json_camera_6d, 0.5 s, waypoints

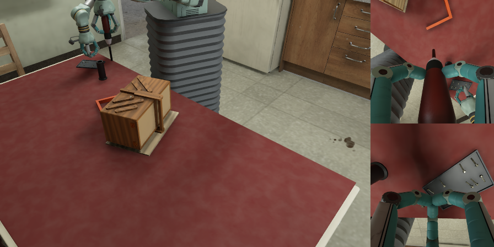R -547 -388 1756, 8 83 56, -20 -53 82, 0, tips 0 -8 131, 7 4 132, -6 4 132. L -357 -421 1397, 1 81 59, -84 32 -43, 27, tips 0 25 132, 17 -9 131, -17 -9 131. Base. Camera 835, -1 -79 -61
{"right": {"position": [-0.547, -0.388, 1.756], "rotation": [-0.976, 0.182, -0.122, -0.202, -0.534, 0.821], "gripper": 0.000, "thumb": [0.000, -0.008, 0.131], "index": [0.007, 0.004, 0.132], "middle": [-0.006, 0.004, 0.132]}, "left": {"position": [-0.357, -0.421, 1.397], "rotation": [0.539, 0.494, -0.683, -0.842, 0.325, -0.430], "gripper": 0.027, "thumb": [0.000, 0.025, 0.132], "index": [0.017, -0.009, 0.131], "middle": [-0.017, -0.009, 0.131]}, "base": [0.000, 0.000, 0.000]}

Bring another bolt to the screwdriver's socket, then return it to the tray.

{"right": {"position": [-0.467, -0.362, 1.647], "rotation": [-0.896, 0.427, 0.121, -0.023, -0.316, 0.948], "gripper": 0.000, "thumb": [0.000, -0.004, 0.128], "index": [0.003, 0.002, 0.130], "middle": [-0.004, 0.001, 0.131]}, "left": {"position": [-0.357, -0.416, 1.400], "rotation": [0.520, 0.501, -0.692, -0.854, 0.314, -0.415], "gripper": 0.012, "thumb": [0.000, 0.011, 0.123], "index": [-0.002, 0.000, 0.116], "middle": [0.001, 0.001, 0.117]}, "base": [0.000, 0.000, 0.000]}
